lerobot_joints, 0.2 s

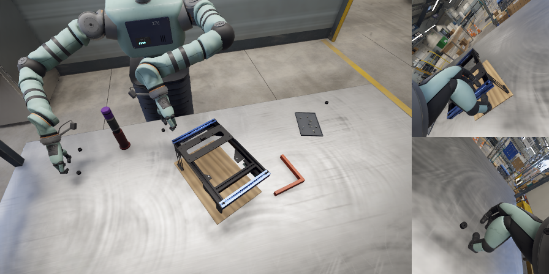R joints 40 71 -40 89 72 -55 46, 570 -404 44, -1 1 -100, 100 0 -1, 15, tips 14 20 90, 14 58 91, 5 36 62. L joints 100 31 -84 90 91 -110 147, 573 17 175, 7 -3 -100, -89 -46 -5, 12, tips 15 -22 91, 14 -57 92, 6 -37 62. Torso joints 209. Base. Camera 1114 65 744, -63 10 -77, 20 98 -4
{"right_j1.pos": 40.2, "right_j2.pos": 70.9, "right_j3.pos": -40.0, "right_j4.pos": 89.4, "right_j5.pos": 71.6, "right_j6.pos": -54.8, "right_j7.pos": 46.0, "right_grip.pos": 19, "right_thumb_x.pos": 14.0, "right_thumb_y.pos": 19.6, "right_thumb_z.pos": 90.3, "right_index_x.pos": 14.4, "right_index_y.pos": 58.0, "right_index_z.pos": 90.8, "right_middle_x.pos": 5.3, "right_middle_y.pos": 36.5, "right_middle_z.pos": 61.9, "left_j1.pos": 100.2, "left_j2.pos": 31.3, "left_j3.pos": -83.9, "left_j4.pos": 90.4, "left_j5.pos": 90.6, "left_j6.pos": -109.7, "left_j7.pos": 146.8, "left_grip.pos": 14, "left_thumb_x.pos": 14.6, "left_thumb_y.pos": -22.4, "left_thumb_z.pos": 90.7, "left_index_x.pos": 14.2, "left_index_y.pos": -56.7, "left_index_z.pos": 91.6, "left_middle_x.pos": 5.6, "left_middle_y.pos": -36.5, "left_middle_z.pos": 62.0, "t1.pos": 208.8, "forward.pos": 0.0, "left.pos": 0.0, "turn_left.pos": 0.0}

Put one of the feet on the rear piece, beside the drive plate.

{"right_j1.pos": 40.3, "right_j2.pos": 68.3, "right_j3.pos": -40.6, "right_j4.pos": 85.7, "right_j5.pos": 69.7, "right_j6.pos": -52.6, "right_j7.pos": 43.8, "right_grip.pos": 21, "right_thumb_x.pos": 14.0, "right_thumb_y.pos": 19.1, "right_thumb_z.pos": 90.6, "right_index_x.pos": 14.2, "right_index_y.pos": 59.3, "right_index_z.pos": 91.1, "right_middle_x.pos": 5.3, "right_middle_y.pos": 36.4, "right_middle_z.pos": 62.3, "left_j1.pos": 100.2, "left_j2.pos": 31.4, "left_j3.pos": -83.9, "left_j4.pos": 90.5, "left_j5.pos": 90.6, "left_j6.pos": -109.8, "left_j7.pos": 146.8, "left_grip.pos": 15, "left_thumb_x.pos": 14.6, "left_thumb_y.pos": -22.2, "left_thumb_z.pos": 90.7, "left_index_x.pos": 13.9, "left_index_y.pos": -56.7, "left_index_z.pos": 91.6, "left_middle_x.pos": 5.6, "left_middle_y.pos": -36.5, "left_middle_z.pos": 61.3, "t1.pos": 208.8, "forward.pos": 0.0, "left.pos": -0.1, "turn_left.pos": 0.0}
